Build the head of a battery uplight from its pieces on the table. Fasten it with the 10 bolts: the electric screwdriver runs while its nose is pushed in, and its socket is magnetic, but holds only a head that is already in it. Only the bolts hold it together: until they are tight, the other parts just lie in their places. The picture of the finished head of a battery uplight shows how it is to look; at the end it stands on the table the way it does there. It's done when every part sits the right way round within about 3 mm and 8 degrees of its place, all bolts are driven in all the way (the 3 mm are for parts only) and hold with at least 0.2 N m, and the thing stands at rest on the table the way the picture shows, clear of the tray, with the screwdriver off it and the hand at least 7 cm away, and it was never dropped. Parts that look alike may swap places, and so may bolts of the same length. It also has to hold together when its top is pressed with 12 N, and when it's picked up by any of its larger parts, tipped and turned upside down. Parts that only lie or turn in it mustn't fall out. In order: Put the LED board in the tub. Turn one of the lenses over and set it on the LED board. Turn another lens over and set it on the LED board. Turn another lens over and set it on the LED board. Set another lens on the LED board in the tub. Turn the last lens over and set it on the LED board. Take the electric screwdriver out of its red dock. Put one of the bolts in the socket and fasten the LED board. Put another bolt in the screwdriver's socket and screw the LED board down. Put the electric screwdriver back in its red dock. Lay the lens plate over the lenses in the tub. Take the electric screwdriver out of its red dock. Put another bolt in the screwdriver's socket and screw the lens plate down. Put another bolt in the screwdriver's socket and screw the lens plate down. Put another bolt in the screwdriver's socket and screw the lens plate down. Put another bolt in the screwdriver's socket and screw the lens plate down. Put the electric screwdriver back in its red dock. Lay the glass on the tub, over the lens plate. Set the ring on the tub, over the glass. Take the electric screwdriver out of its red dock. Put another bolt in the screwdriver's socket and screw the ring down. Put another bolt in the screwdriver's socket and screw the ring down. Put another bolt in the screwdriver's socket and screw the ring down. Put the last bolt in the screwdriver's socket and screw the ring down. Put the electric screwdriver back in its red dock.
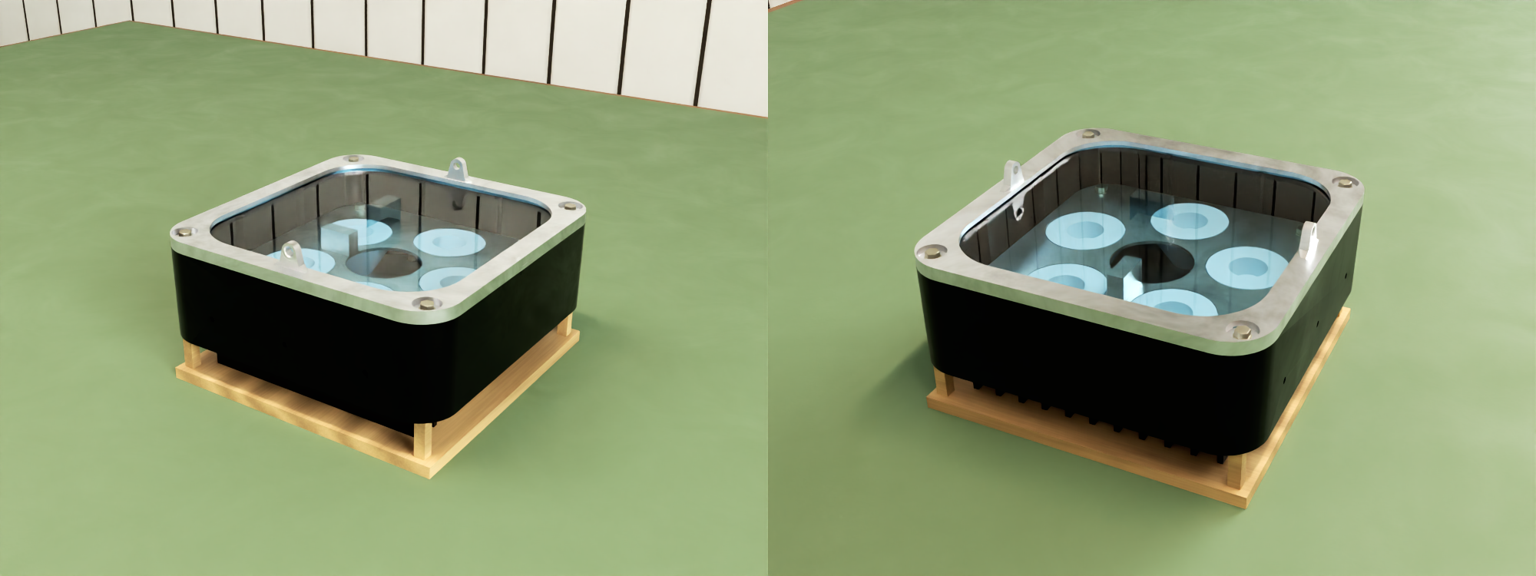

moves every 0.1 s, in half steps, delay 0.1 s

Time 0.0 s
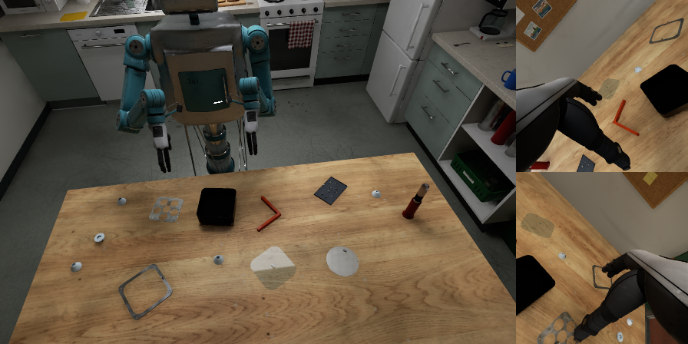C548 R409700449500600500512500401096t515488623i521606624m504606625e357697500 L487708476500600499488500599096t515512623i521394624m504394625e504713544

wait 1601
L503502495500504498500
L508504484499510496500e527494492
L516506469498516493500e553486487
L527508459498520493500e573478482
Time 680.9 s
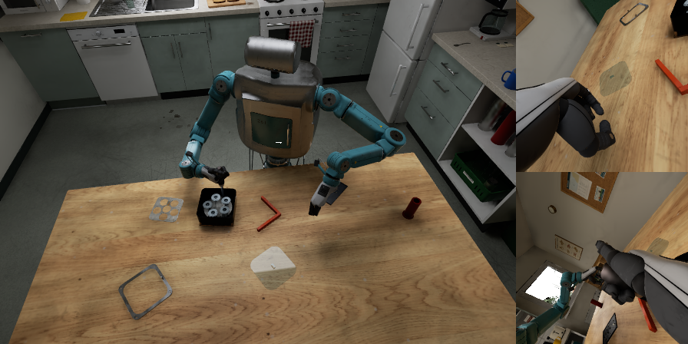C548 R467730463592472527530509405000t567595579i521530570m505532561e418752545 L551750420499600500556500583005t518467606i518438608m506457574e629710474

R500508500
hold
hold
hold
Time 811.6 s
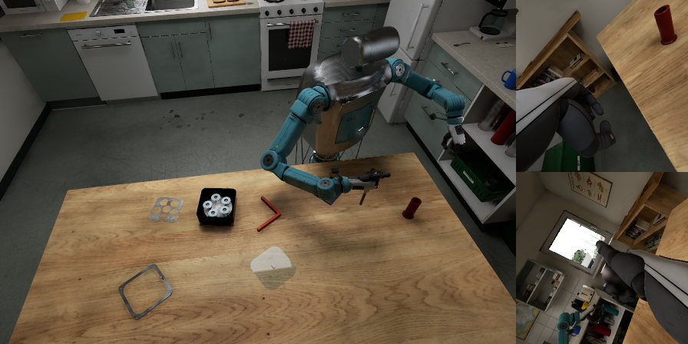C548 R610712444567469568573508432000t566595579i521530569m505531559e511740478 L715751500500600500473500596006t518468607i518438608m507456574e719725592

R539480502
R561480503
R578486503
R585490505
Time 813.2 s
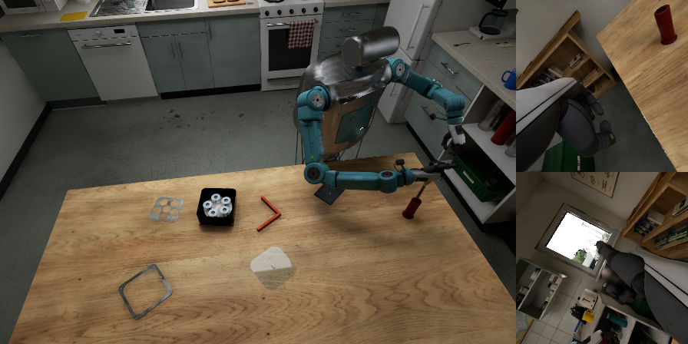C548 R668705447566469569574507433000t566595579i521530569m505531559e557739461 L715751500500600500473500596006t518468607i518438608m507456574e719724592

hold
hold
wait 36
R500500500
R499510498500500498500
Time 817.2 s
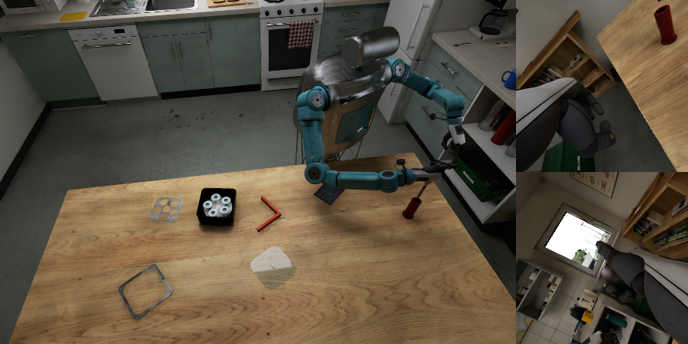C548 R669705447566469568573507432000t566595579i521530569m505531559e557739461 L715751500500600500473500596006t518468607i518438608m507456574e719724592

R495522497501500496500
R495540497501500494500
R497552497503500497500
R498560500502500499500
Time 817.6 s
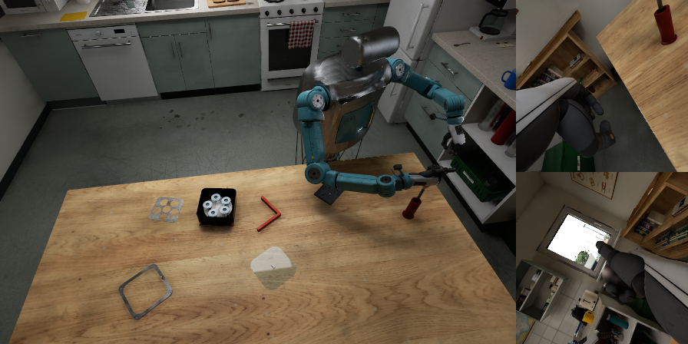C548 R668711446565466568574506433000t566595579i521530569m505531559e558743465 L715751500500600500473500596006t518468607i518438608m507456574e719724592

R496560499
R498562500e507518522
R500558500
R500548500
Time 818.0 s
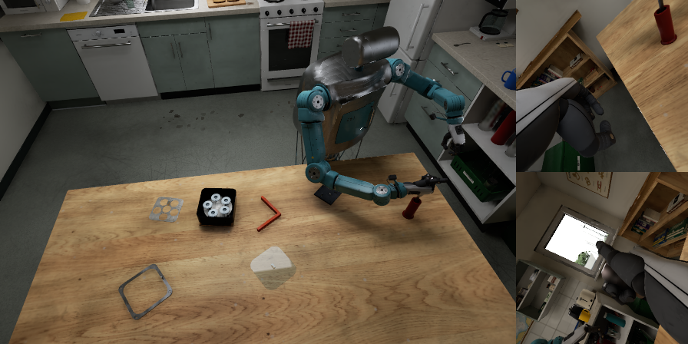C548 R667725446565465568574506433000t566595579i521530569m505531559e560748471 L715751500500600500473500596006t518468607i518438608m507456574e719725592

R500540500
R500532500
R500522500
R500514500
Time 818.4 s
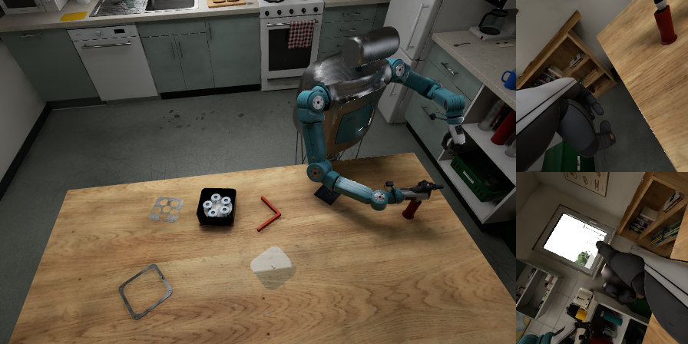C548 R667733446565465568574506433000t566595579i521530569m505531559e563751475 L715751500500600500473500596006t518468607i518438608m507456574e719725592

R501510502
R502510500
hold
hold
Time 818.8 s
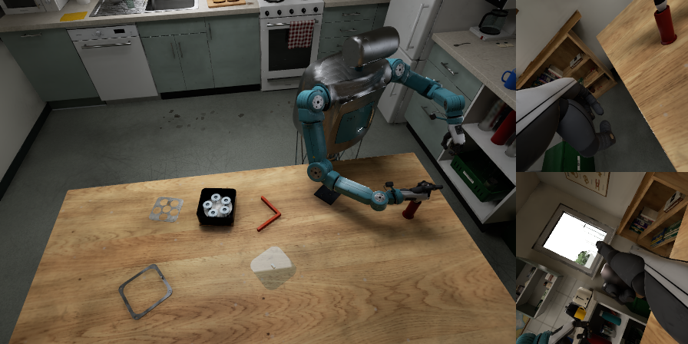C548 R668733446565466568574505433000t567595579i521530569m505531559e563750475 L715751500500600500473500596006t518468607i518438608m507456574e719725592

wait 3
R498512500
R498516500
R500500498500500502500
R500500498502500500500
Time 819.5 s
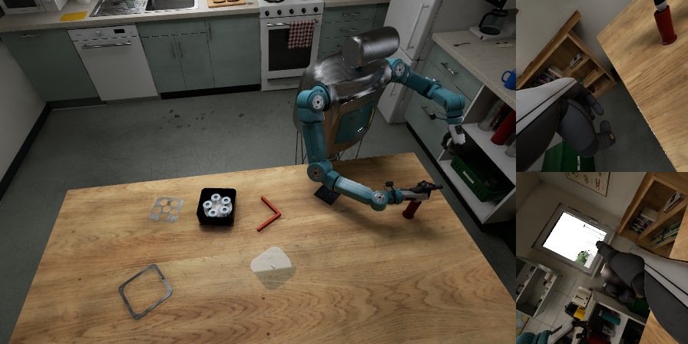C548 R668734446565466568574505433000t567595579i521531569m505531559e563750475 L715751500500600500473500596006t518468607i518438608m507456574e719725592

hold
hold
hold
hold
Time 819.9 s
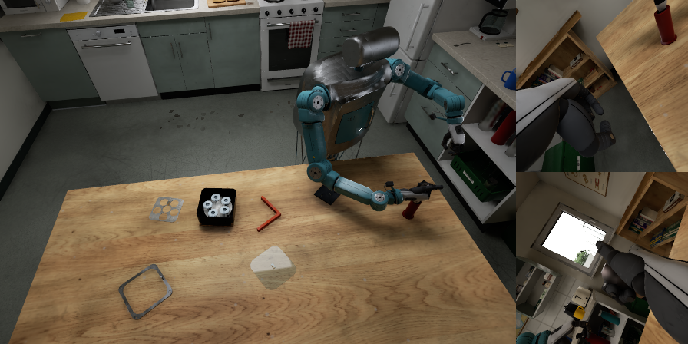C548 R668734446565466568574506433000t567595579i521530569m505531559e563750475 L715751500500600500473500596006t518468607i518438608m507456574e719725592

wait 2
R500502500502500499500i500501498m500502500
Ri500513518m500509524
R500502500502500499500i501536532m500530544
Ri502547530m500548543
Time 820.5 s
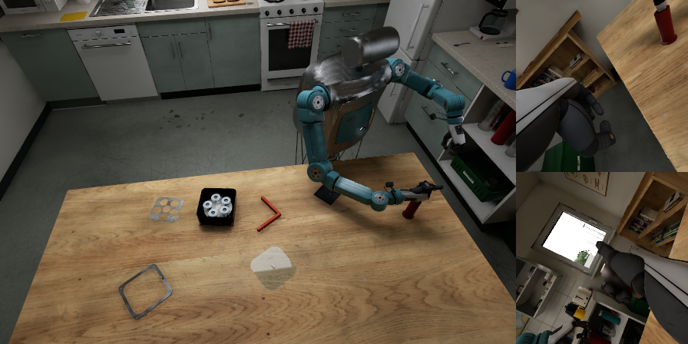C548 R667734446565466568574506433000t566595580i521537581m505535574e563750475 L715751500500600500473500596006t518468607i518438608m507456574e719725592

Ri502540516m500545525
Ri501519505m500526510
Rm500510503
hold
